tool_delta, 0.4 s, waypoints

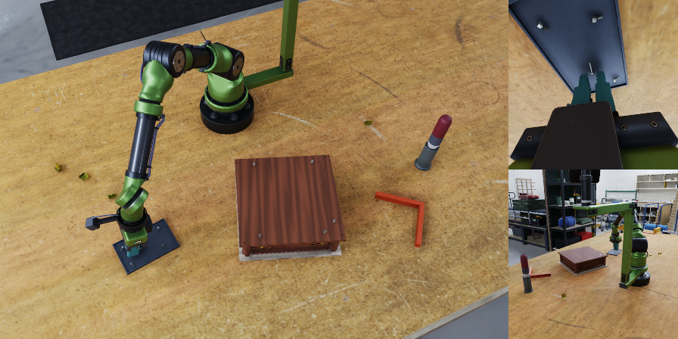R -301 1073 519, -19 98 -8, 42 0 -91, 12. Camera 1097, 1 81 58, 100 -1 0

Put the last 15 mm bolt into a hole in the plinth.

R502500506500500501500
